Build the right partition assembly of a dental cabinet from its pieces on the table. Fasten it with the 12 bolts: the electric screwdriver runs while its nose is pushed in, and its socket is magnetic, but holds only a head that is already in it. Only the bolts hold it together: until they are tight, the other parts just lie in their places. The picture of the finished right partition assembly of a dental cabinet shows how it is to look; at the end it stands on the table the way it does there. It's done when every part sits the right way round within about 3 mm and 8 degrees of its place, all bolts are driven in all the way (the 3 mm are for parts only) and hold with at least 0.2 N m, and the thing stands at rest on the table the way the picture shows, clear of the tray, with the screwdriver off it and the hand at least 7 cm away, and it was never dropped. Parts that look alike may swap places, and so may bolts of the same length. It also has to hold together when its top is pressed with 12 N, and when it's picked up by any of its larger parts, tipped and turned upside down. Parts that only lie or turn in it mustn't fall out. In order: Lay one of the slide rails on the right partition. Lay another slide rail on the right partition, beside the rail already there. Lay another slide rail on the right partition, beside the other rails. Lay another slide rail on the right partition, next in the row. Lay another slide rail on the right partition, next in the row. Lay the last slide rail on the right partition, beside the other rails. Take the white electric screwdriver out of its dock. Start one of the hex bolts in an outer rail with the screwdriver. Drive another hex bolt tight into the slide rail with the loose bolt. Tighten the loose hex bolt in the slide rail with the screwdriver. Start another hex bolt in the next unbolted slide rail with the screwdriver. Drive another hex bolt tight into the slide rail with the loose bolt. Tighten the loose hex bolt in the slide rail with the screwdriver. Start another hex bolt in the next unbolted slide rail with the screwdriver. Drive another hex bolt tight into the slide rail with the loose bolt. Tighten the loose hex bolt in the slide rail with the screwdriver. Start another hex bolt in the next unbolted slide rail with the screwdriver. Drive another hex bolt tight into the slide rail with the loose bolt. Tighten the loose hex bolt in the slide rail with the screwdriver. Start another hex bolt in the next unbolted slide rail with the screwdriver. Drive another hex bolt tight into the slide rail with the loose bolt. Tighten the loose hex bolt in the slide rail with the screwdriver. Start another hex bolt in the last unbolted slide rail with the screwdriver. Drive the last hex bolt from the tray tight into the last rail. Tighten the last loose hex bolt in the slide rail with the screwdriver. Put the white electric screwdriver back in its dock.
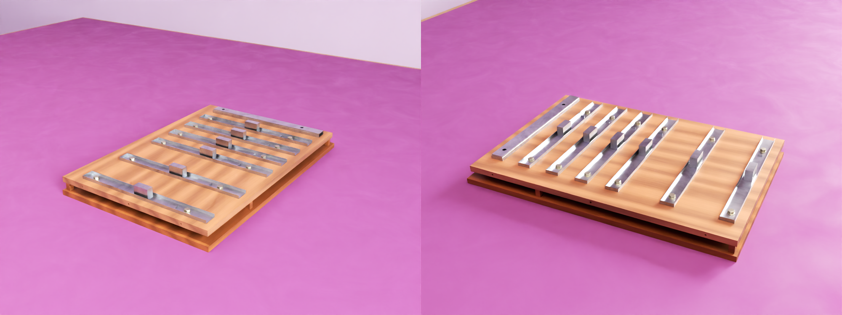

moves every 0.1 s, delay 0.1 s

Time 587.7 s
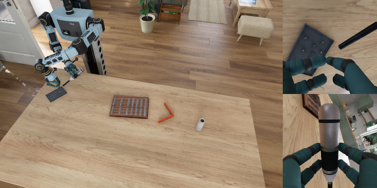C551 R371756511557523421475413457026t518479631i519521630m481521630r481479630e297764614 L335770491524597491593474474000t501500632i519487605m481487606r481513606e390701527

R492526506497500498500i499469485m499468484r499532484 L496530505
R489535508495499498500i499469485m499468484r499532484 L494539507
R488537507495499498500t501520492i499469485m499468484r499532484 L494539506
R490532506496499498500i499469485m499468484r499532484 L495531505
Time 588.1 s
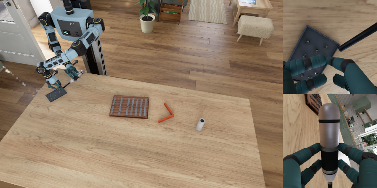C551 R368765512557518420473412460026t518479631i519521630m481521630r481479630e294764617 L333781492525596491593474474000t501500632i519487605m481487606r481513606e387706529

R493524504i499469485m499468484r499532484 L498522503
R497517503i499469485m499468484r499532484 L500515502
R499511502i499469485m499468484r499532484 L501510502
R500507501i499469485m499468484r499532484 L500507501
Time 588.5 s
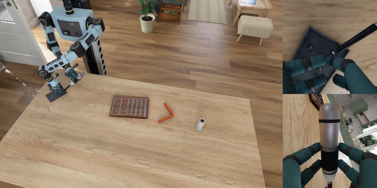C551 R366773513558515420472412463026t519479631i519521630m481521630r481479630e289763619 L332788493525596491593474474000t501500632i519487605m481487606r481513606e384711532

R500504501i499469485m499468484r499532484 L500505501
R500503501i499469485m499468484r499532484 L501505501
R500503500i499470485m499468484r499532484 L501506500t500499500
Ri499470485m499468484r499531484
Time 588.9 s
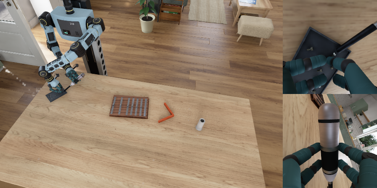C551 R366775514558515420472411463026t519479631i519521630m481521630r481479630e289763619 L332789493525596490593474474000t501500632i519487605m481487606r481513606e383712533

Ri499470485m499468484r499531484
Ri499470485m499468484r499531484
Ri499470485m499468484r499531484
Ri499470485r499531484 Lt500499500
Ri499470485r499531484
Ri499470485
hold
Lt500498500
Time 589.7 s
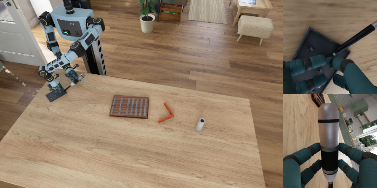C551 R366775514558516420473411463026t519479631i519521630m481521630r481479630e289763618 L332789493525596490593473474000t501500633i519487605m481487606r481513606e382712533

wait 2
R500500499t500520492 Lt500499500
R499500498 Lt501500500
R498500498
hold
R498499498 Lt500499499
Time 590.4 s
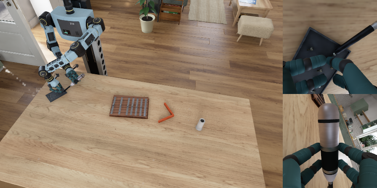C551 R366775513558516420473411463026t519479631i519521630m481521630r481479630e288763618 L332789493525596490593473474000t501500633i519487605m481487606r481513606e382712533

R498499498
R497500498
R497500498
R497500499
